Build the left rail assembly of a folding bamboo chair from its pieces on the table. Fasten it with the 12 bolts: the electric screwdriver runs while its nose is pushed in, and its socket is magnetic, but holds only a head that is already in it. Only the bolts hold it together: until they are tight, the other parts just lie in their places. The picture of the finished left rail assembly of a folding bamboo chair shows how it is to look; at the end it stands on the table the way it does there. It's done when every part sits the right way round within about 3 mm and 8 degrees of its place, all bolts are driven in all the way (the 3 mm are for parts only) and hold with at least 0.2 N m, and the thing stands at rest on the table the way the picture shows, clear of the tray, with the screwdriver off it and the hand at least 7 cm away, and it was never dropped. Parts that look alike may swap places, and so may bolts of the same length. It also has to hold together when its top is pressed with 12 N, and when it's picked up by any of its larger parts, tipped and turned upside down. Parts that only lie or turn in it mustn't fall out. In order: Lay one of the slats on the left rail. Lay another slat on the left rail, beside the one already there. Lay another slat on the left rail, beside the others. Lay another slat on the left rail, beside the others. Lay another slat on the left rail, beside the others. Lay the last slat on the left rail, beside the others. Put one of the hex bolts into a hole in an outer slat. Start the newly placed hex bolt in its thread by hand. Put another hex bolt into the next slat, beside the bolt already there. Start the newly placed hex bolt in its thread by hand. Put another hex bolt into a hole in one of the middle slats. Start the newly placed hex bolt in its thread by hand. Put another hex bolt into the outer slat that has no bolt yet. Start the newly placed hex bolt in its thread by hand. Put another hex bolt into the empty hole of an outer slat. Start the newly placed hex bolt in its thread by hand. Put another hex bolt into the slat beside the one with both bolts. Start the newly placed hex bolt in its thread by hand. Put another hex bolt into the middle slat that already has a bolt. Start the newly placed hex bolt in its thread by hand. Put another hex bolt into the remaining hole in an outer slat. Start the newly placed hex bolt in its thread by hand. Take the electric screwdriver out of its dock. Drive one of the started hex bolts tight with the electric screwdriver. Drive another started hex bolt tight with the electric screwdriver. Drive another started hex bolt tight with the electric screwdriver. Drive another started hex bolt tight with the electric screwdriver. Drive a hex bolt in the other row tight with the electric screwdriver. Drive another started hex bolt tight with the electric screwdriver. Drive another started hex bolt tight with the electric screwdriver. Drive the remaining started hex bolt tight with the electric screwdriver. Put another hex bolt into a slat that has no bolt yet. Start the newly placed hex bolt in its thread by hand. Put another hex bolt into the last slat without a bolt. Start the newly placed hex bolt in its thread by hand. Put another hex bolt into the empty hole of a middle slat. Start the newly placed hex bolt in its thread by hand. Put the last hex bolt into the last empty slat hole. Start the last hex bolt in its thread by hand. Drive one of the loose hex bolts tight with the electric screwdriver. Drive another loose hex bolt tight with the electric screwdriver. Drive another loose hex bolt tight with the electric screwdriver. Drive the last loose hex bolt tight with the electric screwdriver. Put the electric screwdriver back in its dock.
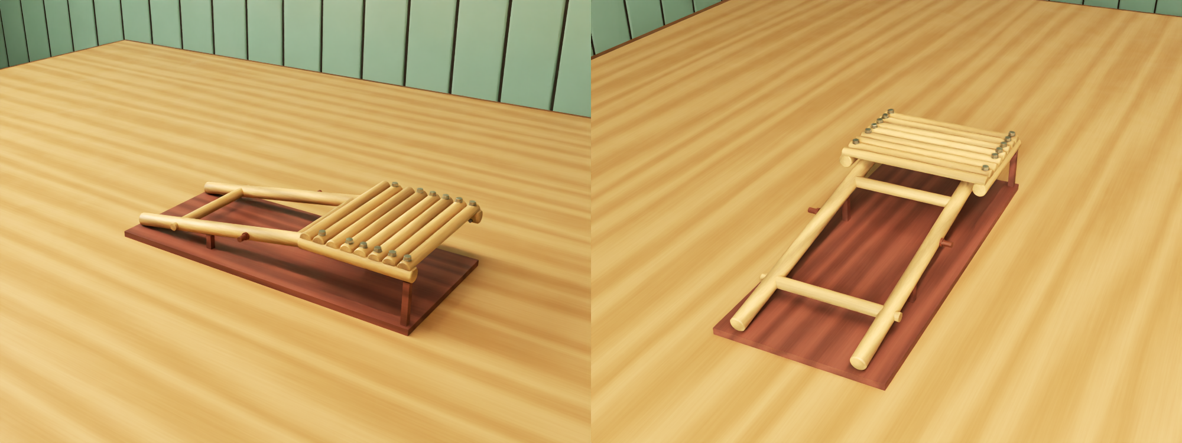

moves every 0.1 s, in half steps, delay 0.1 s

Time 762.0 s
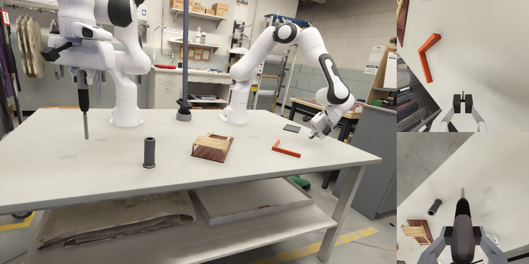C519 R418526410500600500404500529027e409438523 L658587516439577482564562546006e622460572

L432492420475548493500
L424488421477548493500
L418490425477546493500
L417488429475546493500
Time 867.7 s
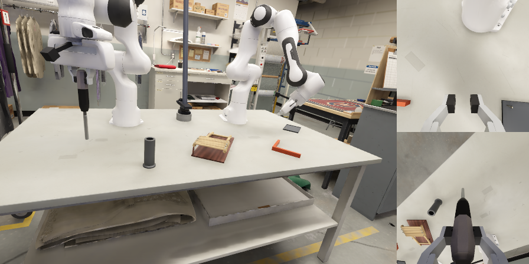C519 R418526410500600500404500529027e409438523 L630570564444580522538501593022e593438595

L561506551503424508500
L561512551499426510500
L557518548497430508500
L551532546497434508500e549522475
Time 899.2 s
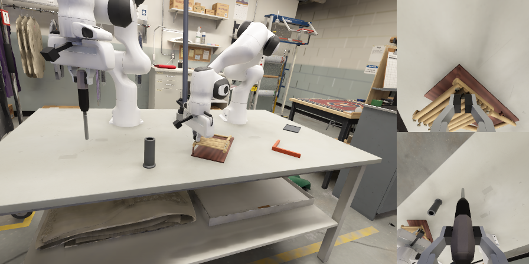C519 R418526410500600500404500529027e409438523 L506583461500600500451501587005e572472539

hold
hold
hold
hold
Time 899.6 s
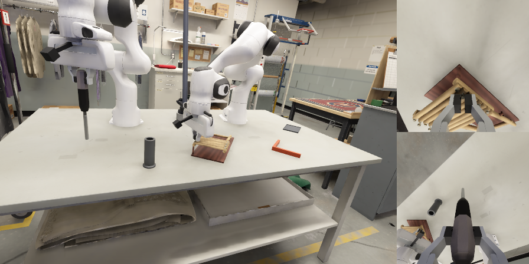C519 R418526410500600500404500529027e409438523 L506583461500600500451501587005e572472539

hold
hold
hold
hold
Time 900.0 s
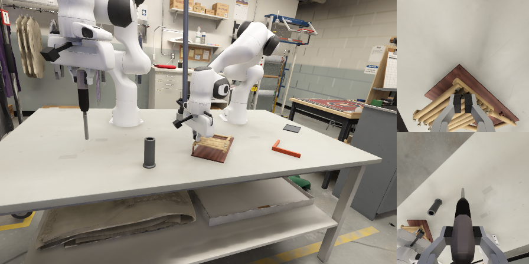C519 R418526410500600500404500529027e409438523 L506583461500600500451501587005e572472539

hold
hold
hold
hold
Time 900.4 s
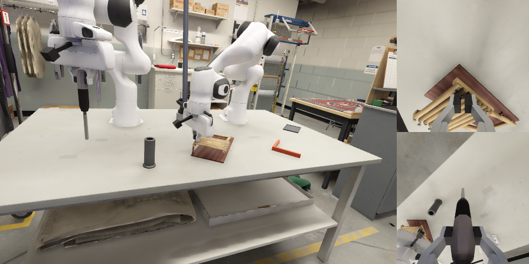C519 R418526410500600500404500529027e409438523 L506583461500600500451501587005e572472539

L500498500
L500496502
hold
hold
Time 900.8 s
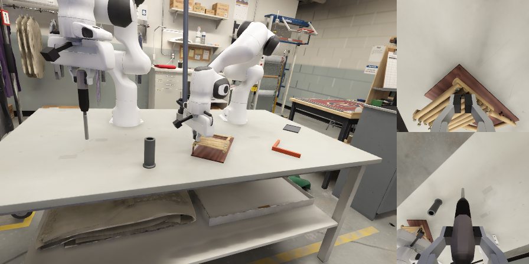C519 R418526410500600500404500529027e409438523 L506583461500600499451501587005e572471539

hold
hold
hold
hold
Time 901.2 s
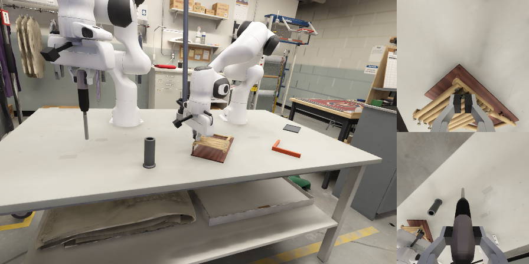C519 R418526410500600500404500529027e409438523 L506583461500600499451501587005e572471540

hold
hold
hold
hold
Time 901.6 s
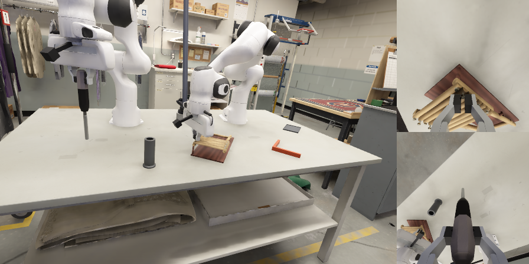C519 R418526410500600500404500529027e409438523 L506583461500600499451501587005e572471540

hold
hold
hold
hold
hold
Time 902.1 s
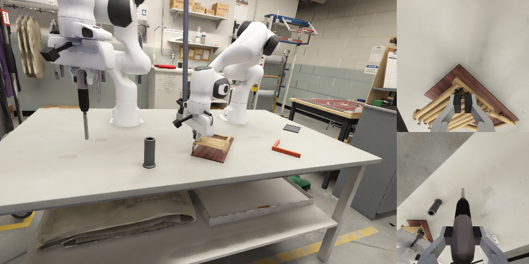C519 R418526410500600500404500529027e409438523 L506583461500600499451501587005e572471540

L500502498
L500504498500500500514
L500504500500500500508
hold
hold
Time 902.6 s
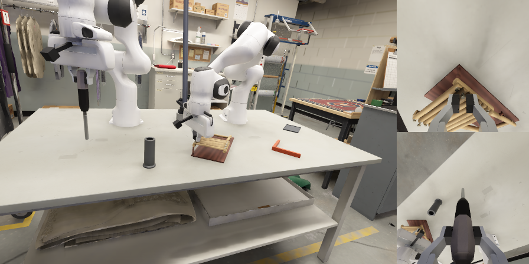C519 R418526410500600500404500529027e409438523 L506583461500600499451501587017e572472539

hold
hold
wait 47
L500496500
L500494500500498500500
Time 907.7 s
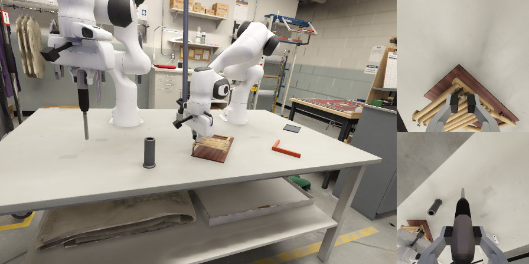C519 R418526410500600500404500529027e409438523 L506583461500600499451501587013e572472539

L500488502500494500500
L499486510500488500497
L498486518500476500508
L499490528502462500500e490474521
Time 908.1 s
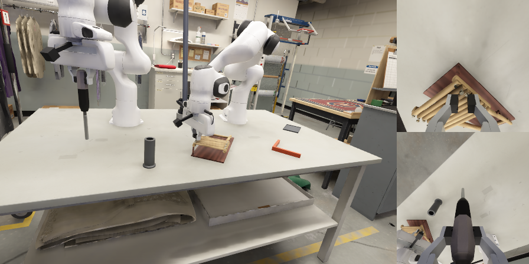C519 R418526410500600500404500529027e409438523 L506581462500600499447501585013e572470540

L500494540502446502497
L501494550502434502500
L504498557502428502500
L504500559502424500500
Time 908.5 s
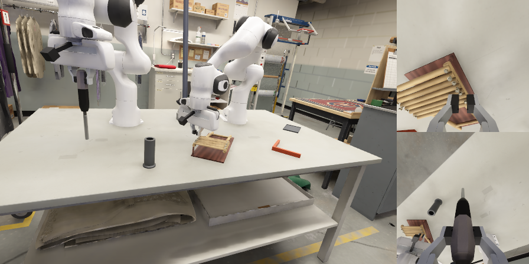C519 R418526410500600500404500529027e409438523 L506580470499600500419499559010e570464545

L506500555502422500497
L508498553502422502500
L513496552502424502506
R500496500 L517498550502424502500
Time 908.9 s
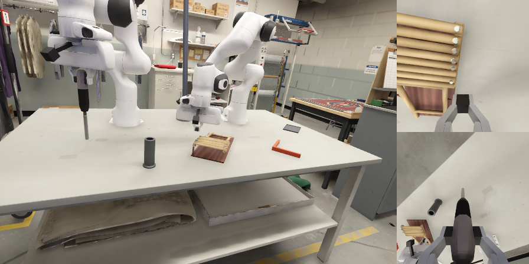C519 R418526410500600500404500529027e409438523 L507579482498600500400498506000e567457553

R502490500 L519500544502422502500
R508480503 L522502541502422502500
R519470510 L524502537502424502500
R532464518 L528502535500424504500
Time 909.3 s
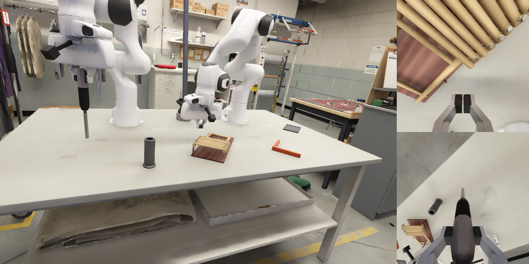C519 R418525410500600500404500529027e409438524 L511579491496600499413496451002e565451560

R550464525 L530500535500422504500
R565466533 L532500536500422504500
R578474545 L533500534500424504500
R585484551 L535500534499424506500
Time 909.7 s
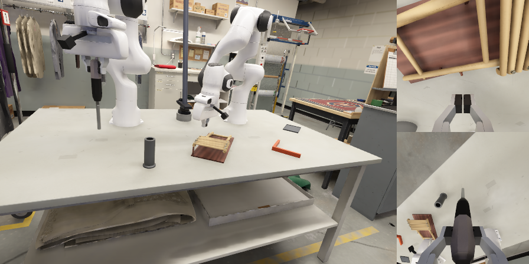C519 R428518415500600500404500529027e410436530 L517579499494600496454494411002e564447567

R591492554 L537500534499424506500
R591496554 L537500534499424508500
R591500556 L537500530499424508500
R592502556 L537500528499422510500
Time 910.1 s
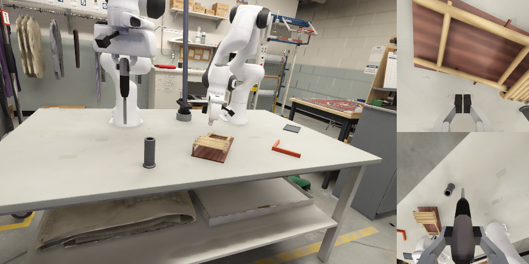C519 R446516427500600500404500529027e412436538 L524579506493599491510492401002e564443574

R595500554 L537502528499422510500
R597498555502498498500 L537506530499424510500
R594496556 L537510530499426512500
R592494556 L535518528499428512500
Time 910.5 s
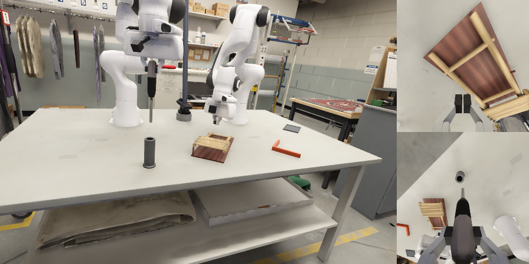C519 R465516439500600501404500529027e414435543 L532580512492599485563493422002e564441579

R593496554500500500500 L532526520497436512500
R593500554 L525532511497448510500
R592506556 L516536502497464506500
R590512558 L507536495498476504500
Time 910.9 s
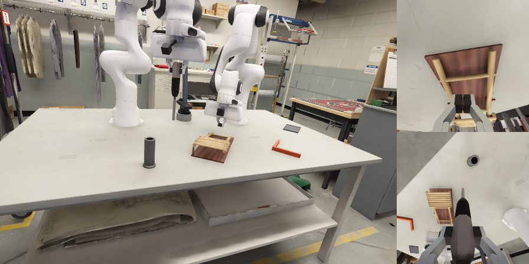C519 R482516449500600501404500529027e416436544 L538583517492598480590499456002e562443576

R584522557502500498500 L501530488500488502500
R577528553 L498522486
R566540539 L496512485
R555550530 L497508492
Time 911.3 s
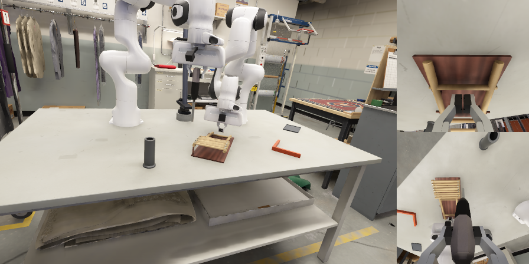C519 R500519461500600502404500529027e419436542 L539590515493597478596501471002e559447569

R538558520 L498502496498500500500
R523554513
R512544505
R506532503
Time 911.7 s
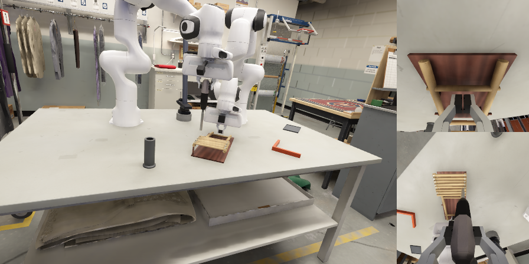C519 R511531468500600502404500529027e422437535 L538591514493597478596501471002e558448567

R500520500
R498508500
R498502500
hold
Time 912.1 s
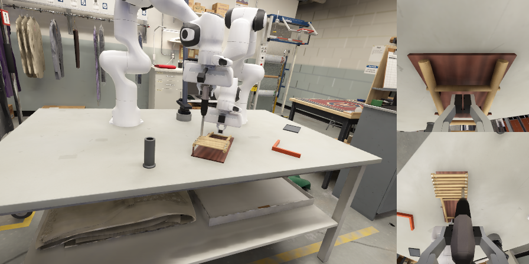C519 R511536468500600502404500529027e423438533 L538591514493597478596500471002e558448567

hold
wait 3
L500502500
L500504498
L500506500
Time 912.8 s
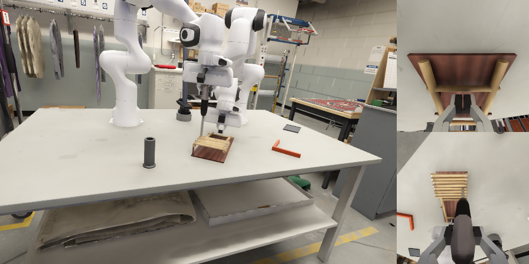C519 R511536468500600502404500529027e423438533 L538592514493597478596500471002e558448567

L500504500
L500504500
L500504498
L500504500
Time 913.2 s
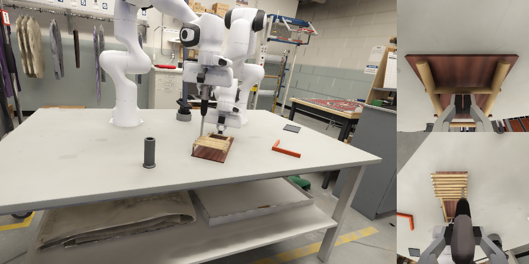C519 R511536468500600502404500529027e423438533 L538592513493597478596500471002e557449566

hold
L500502500
L500502500
L502504502
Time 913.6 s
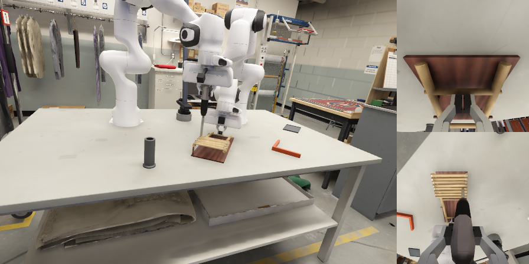C519 R511536468500600502404500529027e423438533 L538593513493597478596500471002e557449565

hold
hold
hold
L500502500
hold
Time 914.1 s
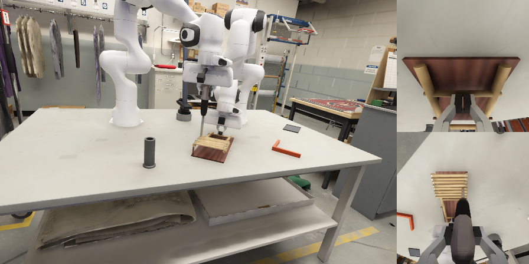C519 R511536468500600502404500529027e423438533 L539594514493597478596500471002e557450565

L500502500
hold
L500502500
L500502498
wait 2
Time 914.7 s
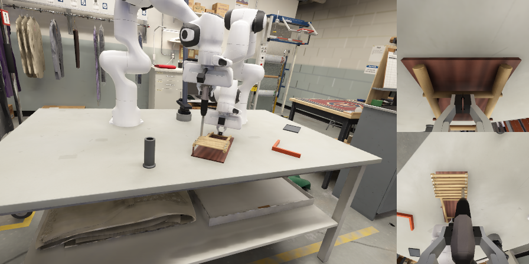C519 R511536468500600502404500529027e423438533 L539594514493597478596500471002e557450564

hold
L502502500
L502504500
hold
L500500500
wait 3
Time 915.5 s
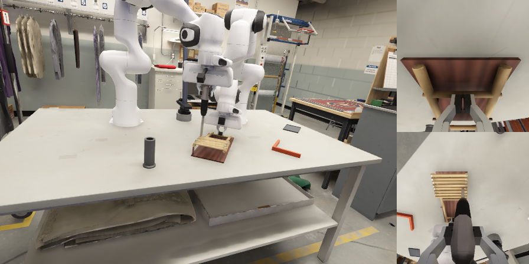C519 R511536468500600502404500529027e423438533 L539594514493597477596500471002e557450564

hold
hold
hold
hold
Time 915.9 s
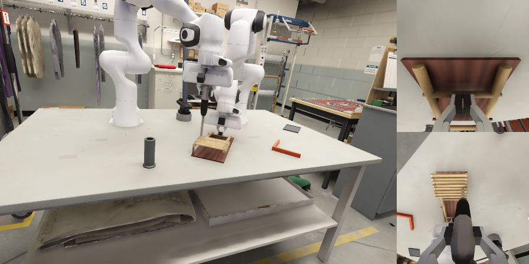C519 R511536468500600502404500529027e423438533 L539594514493597478596500471002e557450564

hold
L500502502
L500504502
L500506502
L500508502
L500510502
hold
L500512502
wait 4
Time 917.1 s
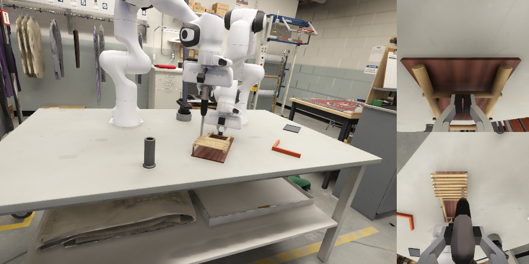C519 R511536468500600502404500529027e423438533 L539594514493597477596500471002e557450564

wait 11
R498498500
R492500497
R486502497
R486504497
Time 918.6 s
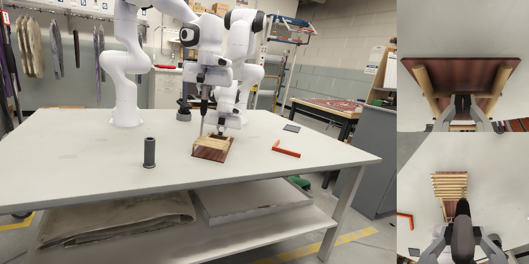C519 R511536468500600502404500529027e423437533 L539594514493597477596500471002e557450564

R490504497
hold
hold
hold
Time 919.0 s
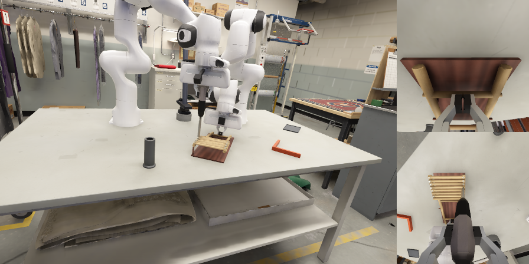C519 R509538467500600502404500529027e423437534 L539594514493597477596500471002e557450564

hold
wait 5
R500502500
R498506500
R498512500
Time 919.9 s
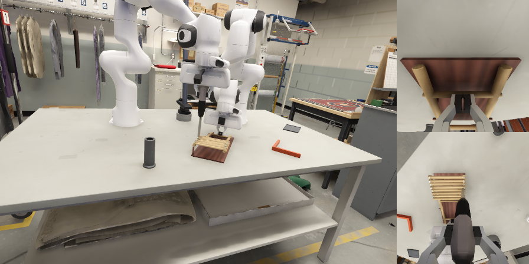C519 R509538467500600502404500529027e423437534 L539594514493597477596500471002e557450564

R498512498
R500514500
R500516500
hold
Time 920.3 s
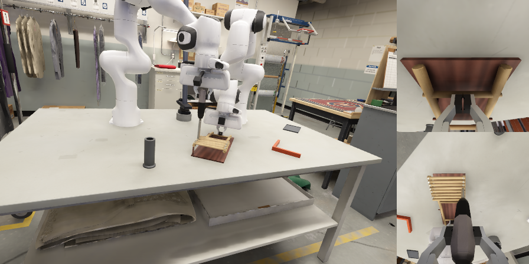C519 R509540467500600502404500529027e423438532 L539594514493597477596500471002e557450564

hold
hold
R500512504
hold
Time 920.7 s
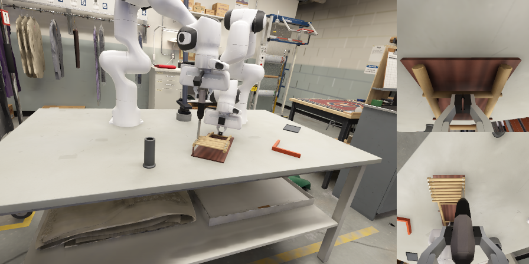C519 R508540466499600500404499529027e423438532 L539594514493597477596500471002e557450564

R502514504
hold
R502512504
hold
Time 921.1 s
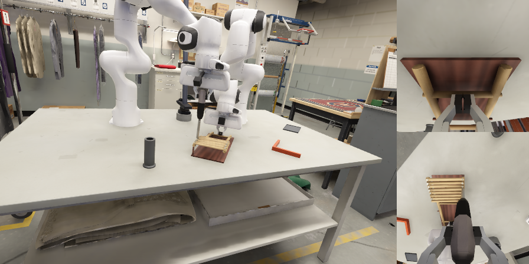C519 R508540467498600501404498529027e423438532 L539594514493597477596500471002e557450564

hold
hold
hold
hold
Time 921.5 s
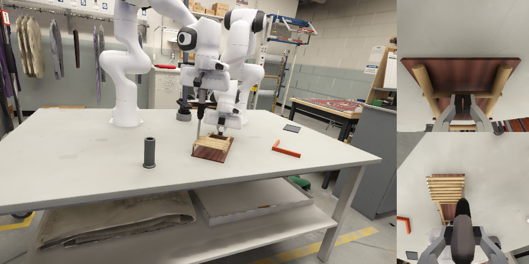C519 R508540467499600502404499529027e423438532 L539594514493597477596500471002e557450564

hold
hold
hold
hold
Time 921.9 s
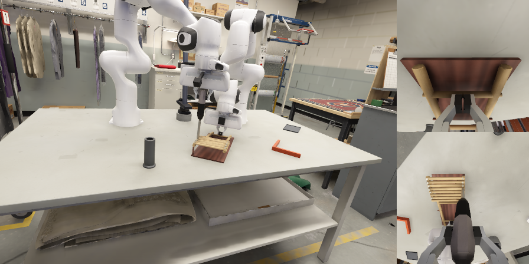C519 R508540467499600502404499529027e423438532 L539594514493597477596500471002e557450564

hold
R500510502
hold
R500512500
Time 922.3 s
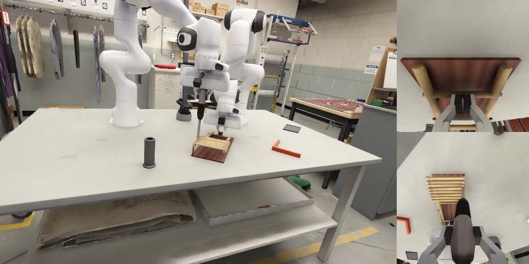C519 R508541467500600502404499529027e423438532 L539594514493597477596500471002e557450564

hold
hold
R500510502
hold
